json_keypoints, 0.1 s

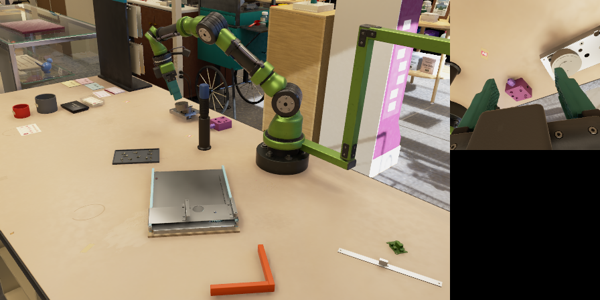R 83 -466 130, -22 20 -95, -43 -90 -9, 78. Camera 991 820 658, -60 -67 -44, -75 66 2
{"arm": {"points": [109.2, -490.4, 244.1, 104.2, -421.7, 134.2, 61.9, -509.9, 125.0]}}

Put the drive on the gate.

{"arm": {"points": [78.6, -527.3, 235.8, 76.0, -459.9, 125.1, 24.4, -543.2, 119.1]}}
